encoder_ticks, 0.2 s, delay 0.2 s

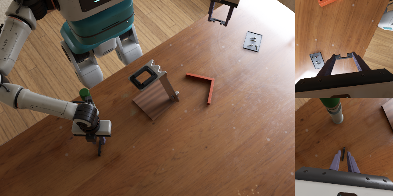R joints 79 51 -92 95 -98 81 79, 480 -278 809, -1 0 -100, 57 82 0, 25. L joints 63 103 -72 122 -91 79 -39, 301 471 880, 3 1 -100, -86 -52 -3, 69. Torso joints 336. Base. Camera 868 -302 1828, -38 25 -89, 55 83 0
2946,2630,1007,3126,935,2966,2948,25,2767,3217,1232,3432,1015,2943,1605,69,336,0,0,2048

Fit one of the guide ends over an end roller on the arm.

2946,2631,1007,3127,936,2965,2948,25,2790,3096,1319,3529,1016,3057,1760,66,336,0,0,2048
